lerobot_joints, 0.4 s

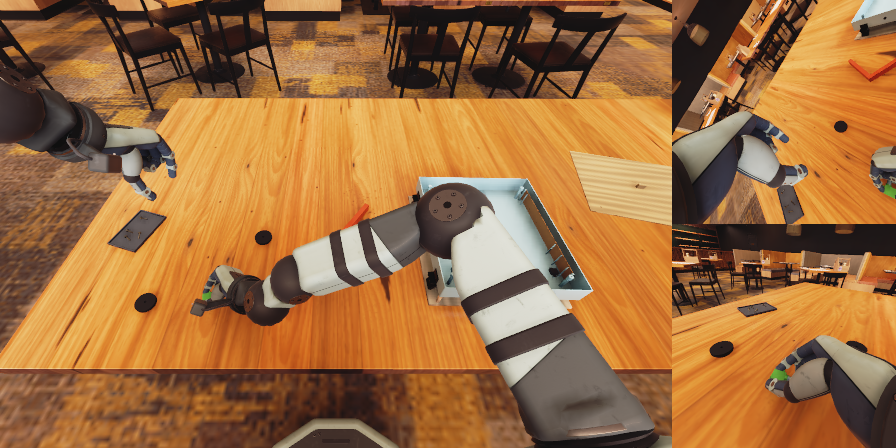R joints 98 -9 64 98 21 36 8, 396 257 28, -16 69 -71, 98 22 0, 5, tips 14 27 105, 13 53 105, 6 38 53, -9 36 47. L joints 158 56 52 112 66 -17 -48, 471 270 263, 0 -1 -100, -97 25 0, 24, tips 13 -14 104, 13 -65 105, 6 -37 62, -8 -34 55. Torso joints 602. Base. Head 0 50. Camera 131 3 571, 64 0 -77, 0 -100 0
{"right_j1.pos": 98.5, "right_j2.pos": -9.4, "right_j3.pos": 63.6, "right_j4.pos": 97.8, "right_j5.pos": 21.1, "right_j6.pos": 36.3, "right_j7.pos": 7.8, "right_grip.pos": 7, "right_thumb_x.pos": 13.7, "right_thumb_y.pos": 27.1, "right_thumb_z.pos": 104.5, "right_index_x.pos": 13.2, "right_index_y.pos": 52.5, "right_index_z.pos": 105.2, "right_middle_x.pos": 5.7, "right_middle_y.pos": 37.8, "right_middle_z.pos": 52.7, "right_ring_x.pos": -9.1, "right_ring_y.pos": 36.0, "right_ring_z.pos": 47.0, "left_j1.pos": 157.6, "left_j2.pos": 56.1, "left_j3.pos": 51.8, "left_j4.pos": 111.9, "left_j5.pos": 66.0, "left_j6.pos": -17.0, "left_j7.pos": -48.0, "left_grip.pos": 30, "left_thumb_x.pos": 12.7, "left_thumb_y.pos": -13.8, "left_thumb_z.pos": 104.3, "left_index_x.pos": 12.8, "left_index_y.pos": -64.7, "left_index_z.pos": 105.4, "left_middle_x.pos": 5.6, "left_middle_y.pos": -36.6, "left_middle_z.pos": 62.1, "left_ring_x.pos": -8.4, "left_ring_y.pos": -34.1, "left_ring_z.pos": 55.2, "t1.pos": 601.8, "forward.pos": 0.0, "left.pos": 0.0, "turn_left.pos": 0.0, "pan.pos": 0.0, "tilt.pos": 49.9}

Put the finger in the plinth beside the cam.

{"right_j1.pos": 106.7, "right_j2.pos": 2.8, "right_j3.pos": 66.7, "right_j4.pos": 110.6, "right_j5.pos": 24.4, "right_j6.pos": 33.6, "right_j7.pos": 10.2, "right_grip.pos": 0, "right_thumb_x.pos": 14.4, "right_thumb_y.pos": 37.0, "right_thumb_z.pos": 101.6, "right_index_x.pos": 14.3, "right_index_y.pos": 42.8, "right_index_z.pos": 102.4, "right_middle_x.pos": 5.7, "right_middle_y.pos": 37.8, "right_middle_z.pos": 52.7, "right_ring_x.pos": -9.1, "right_ring_y.pos": 36.0, "right_ring_z.pos": 46.9, "left_j1.pos": 157.5, "left_j2.pos": 56.0, "left_j3.pos": 51.8, "left_j4.pos": 111.9, "left_j5.pos": 66.0, "left_j6.pos": -17.0, "left_j7.pos": -48.0, "left_grip.pos": 30, "left_thumb_x.pos": 12.5, "left_thumb_y.pos": -14.1, "left_thumb_z.pos": 104.3, "left_index_x.pos": 12.8, "left_index_y.pos": -64.7, "left_index_z.pos": 105.4, "left_middle_x.pos": 5.6, "left_middle_y.pos": -36.8, "left_middle_z.pos": 61.5, "left_ring_x.pos": -8.4, "left_ring_y.pos": -33.8, "left_ring_z.pos": 54.5, "t1.pos": 601.7, "forward.pos": 0.0, "left.pos": -0.1, "turn_left.pos": 0.0, "pan.pos": 0.0, "tilt.pos": 50.0}
